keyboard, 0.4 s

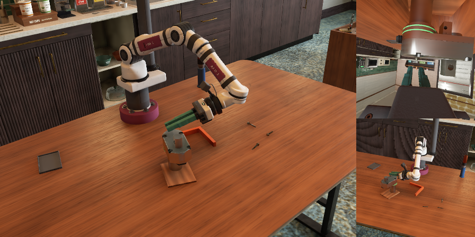R -58 566 969, -92 31 -24, 25 0 -97, 14. Camera 737, -3 49 87, 100 5 0

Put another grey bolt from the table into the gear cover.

> d3 r9 w1 q1 l1 z6
